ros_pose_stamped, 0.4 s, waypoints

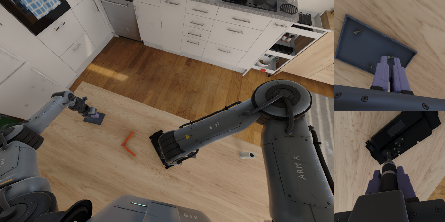R 230 -12 214, -2 -1 -100, 96 26 -2, 30. L 405 606 40, -2 2 -100, 25 -97 -2, 10. Base. Head 10 68. Camera 216 10 860, 37 7 -93, 18 -98 0
right_pose: {position: {x: 0.2303, y: -0.0121, z: 0.2142}, orientation: {x: -0.607, y: -0.795, z: 0.009, w: 0.006}}
right_gripper: {position: 0.0303}
left_pose: {position: {x: 0.4045, y: 0.6064, z: 0.0398}, orientation: {x: -0.992, y: -0.127, z: 0.007, w: 0.009}}
left_gripper: {position: 0.0102}
base: {forward: 0.0000, left: 0.0000, turn_left: 0.000}
head: {pan: 0.176, tilt: 1.185}

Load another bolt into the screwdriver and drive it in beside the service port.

right_pose: {position: {x: 0.2307, y: -0.0121, z: 0.2150}, orientation: {x: -0.607, y: -0.795, z: 0.009, w: 0.006}}
right_gripper: {position: 0.0011}
left_pose: {position: {x: 0.4085, y: 0.6030, z: 0.0401}, orientation: {x: -0.929, y: -0.369, z: 0.000, w: -0.019}}
base: {forward: 0.0001, left: -0.0001, turn_left: 0.000}
head: {pan: 0.179, tilt: 1.186}
